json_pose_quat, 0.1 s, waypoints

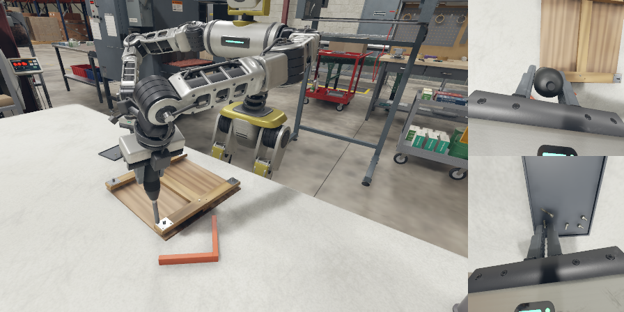R 330 -328 15, 0 0 -100, 27 -96 0, 6. L 589 118 179, -11 -42 -90, -97 26 0, 36. Base. Camera 857 521 481, -73 -49 -48, -58 82 4
{"right": {"position": [0.330, -0.328, 0.015], "rotation": [0.001, 0.991, 0.136, 0.000], "gripper": 0.006}, "left": {"position": [0.589, 0.118, 0.179], "rotation": [0.177, 0.593, -0.773, 0.135], "gripper": 0.036}, "base": [0.000, 0.000, 0.000]}

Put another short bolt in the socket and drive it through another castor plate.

{"right": {"rotation": [-0.004, 0.991, 0.134, 0.000], "gripper": 0.003}, "left": {"position": [0.589, 0.118, 0.174], "rotation": [0.179, 0.593, -0.773, 0.137], "gripper": 0.026}, "base": [-0.001, 0.000, 0.000]}
